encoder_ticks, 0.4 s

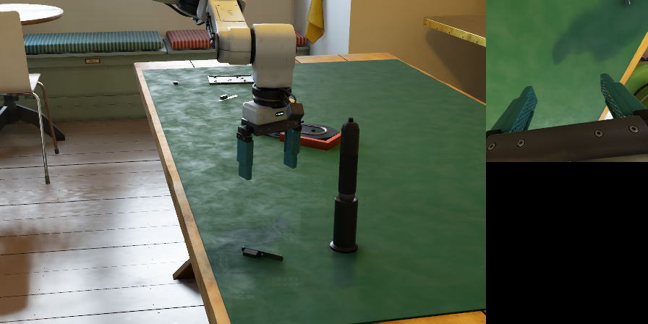R joints -10 76 100 103 105 86 -29, 760 -294 106, -2 5 -100, -91 -42 0, 94. Torso joints 436. Base. Camera 463 -1547 578, 18 92 -34, 98 -19 0
1929,2910,3189,3215,3241,3024,1719,94,436,0,0,2048

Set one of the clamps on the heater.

2082,2912,3218,3112,3241,2974,2028,94,436,0,0,2048
